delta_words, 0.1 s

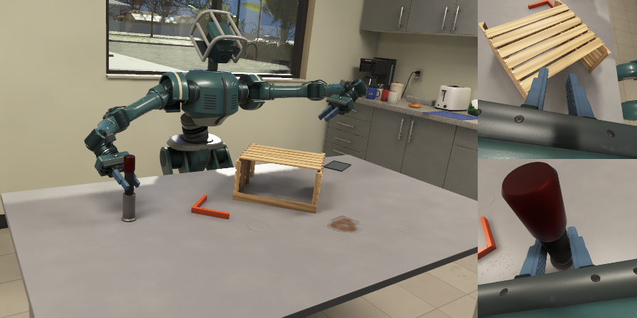R -296 468 1245, 68 48 -55, -63 0 -77, 29. L 377 291 1729, -70 58 -42, -51 0 86, 26. Base. Camera 589, 2 28 96, 100 -8 0

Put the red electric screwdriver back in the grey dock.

R down 1 tipaway 0 close 29 L right 0 tipaway 0 B500500500
